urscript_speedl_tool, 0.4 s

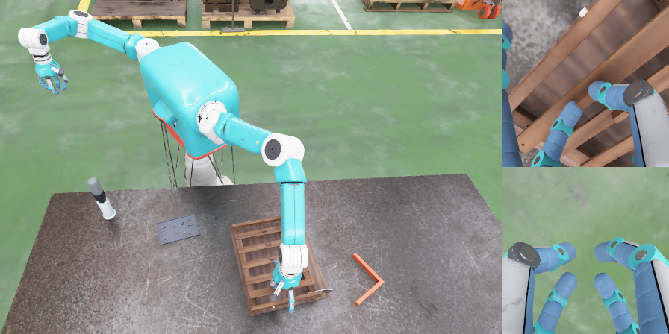R -752 834 1110, -1 100 0, -97 -1 -22, 26, tips 0 -20 123, 20 0 123, 0 20 123, -20 0 123. L 150 1031 390, 0 100 -1, -97 -1 -24, 12, tips 0 13 122, 75 0 122, 0 -13 123, -83 0 119. Base. Camera 1105, 3 76 65, 100 -4 0

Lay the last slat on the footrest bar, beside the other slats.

speedl(in_tool([0.000, 0.000, 0.000, 0.00, 0.00, 0.00]), a=5) # right
rq_move(201) # right
set_thumb([0.000, 0.000, 0.000]) # right
set_index([0.000, 0.000, 0.000]) # right
set_middle([0.000, 0.000, 0.000]) # right
set_ring([0.000, 0.000, 0.000]) # right
speedl(in_tool([-0.003, 0.001, 0.035, 0.00, 0.00, 0.00]), a=5) # left
rq_move(254) # left
set_thumb([0.000, 0.000, 0.000]) # left
set_index([0.000, 0.000, 0.000]) # left
set_middle([0.000, 0.000, 0.000]) # left
set_ring([0.000, 0.000, 0.000]) # left
set_base([0.000, 0.000, 0.000])
